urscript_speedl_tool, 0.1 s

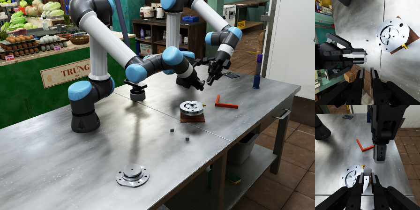R 184 469 1170, 49 71 50, 71 1 -71, 17. L 247 447 1197, -51 71 -49, 50 71 50, 14. Camera 673, -2 43 90, 100 4 0

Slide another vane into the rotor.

speedl(in_tool([0.003, 0.002, 0.020, -0.02, 0.02, -0.01]), a=5) # right
rq_move(255) # right
speedl(in_tool([-0.001, 0.000, 0.000, 0.00, 0.00, 0.00]), a=5) # left
rq_move(212) # left
